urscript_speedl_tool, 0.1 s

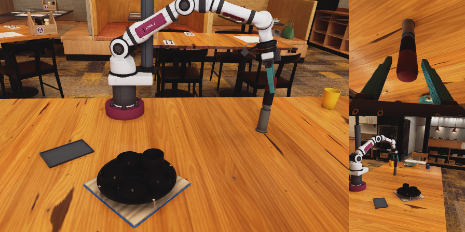R 389 328 958, 29 95 -11, 37 0 93, 60. Camera 519, 2 44 90, 100 -4 0

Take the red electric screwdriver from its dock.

speedl(in_tool([0.028, 0.002, 0.071, 0.00, 0.00, 0.00]), a=5)
rq_move(63)
